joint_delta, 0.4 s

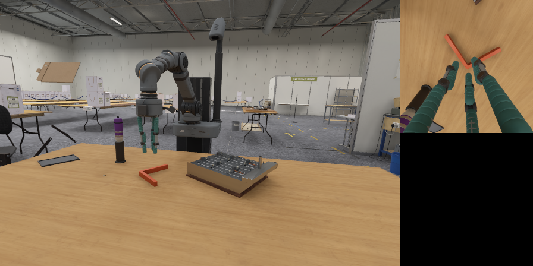R joints -18 29 31 85 -21 76 -6, 604 -26 872, -1 1 -100, 44 90 0, 34. Torso joints 635. Base. Camera 1297 303 1086, -97 -18 -19, -19 98 2

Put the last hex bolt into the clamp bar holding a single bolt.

R634428577358470577269500 B500500500
